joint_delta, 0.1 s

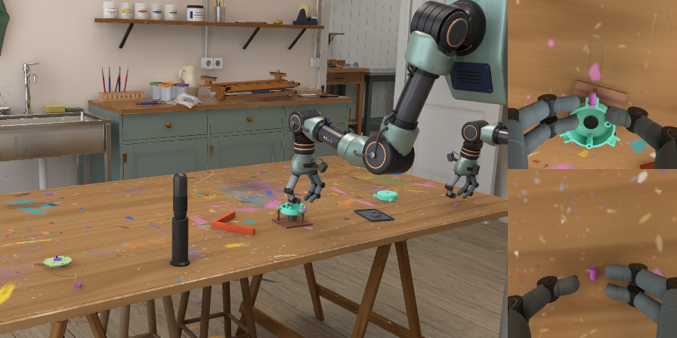R joints -11 22 104 20 -80 98, 408 -342 26, 21 -1 -98, -4 -100 0, 26, tips 0 -22 129, 12 21 130, -12 21 130. L joints 13 4 89 6 -102 -86, 489 254 70, 0 -4 -100, -7 100 -4, 26, tips 0 22 130, 12 -21 131, -12 -21 130. Torso joints 781. Base. Camera -893 1427 553, 79 -57 -21, -58 -81 3

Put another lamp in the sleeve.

R502482479485517489501t500500501i500500500m500500500 L500500500500500500499t500501501i500500500m500500500 B500500500
